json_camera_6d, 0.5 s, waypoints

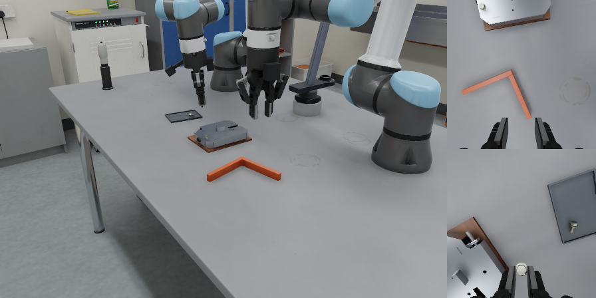R -70 -167 1245, 13 88 46, -9 -45 89, 13. L 92 -100 954, 1 90 43, 92 -18 36, 31. Camera 498, -1 -90 -44
{"right": {"position": [-0.070, -0.167, 1.245], "rotation": [-0.987, 0.157, -0.019, -0.089, -0.453, 0.887], "gripper": 0.013}, "left": {"position": [0.092, -0.100, 0.954], "rotation": [-0.399, -0.394, 0.828, 0.917, -0.182, 0.355], "gripper": 0.031}}

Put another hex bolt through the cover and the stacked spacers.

{"right": {"position": [-0.019, -0.150, 1.205], "rotation": [-0.963, -0.166, -0.213, -0.120, -0.443, 0.888], "gripper": 0.000}, "left": {"position": [0.092, -0.100, 0.954], "rotation": [-0.399, -0.394, 0.828, 0.917, -0.181, 0.356], "gripper": 0.032}}
